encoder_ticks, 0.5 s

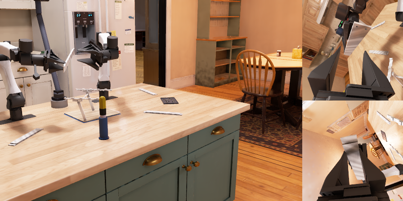R joints -2 -33 130 4 32 -80, 385 -189 313, 55 83 -10, -32 10 -94, 30. L joints 30 9 96 -5 21 102, 329 -55 349, -15 -99 -7, -36 12 -92, 55. Camera 1772 -1031 548, -67 70 -25, 72 69 0
2025,1670,3525,2092,2409,1139,30,2387,2152,3146,1992,2290,3211,55

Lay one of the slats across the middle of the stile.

2026,1670,3524,2092,2409,1139,20,2399,2163,3143,1976,2300,3217,55
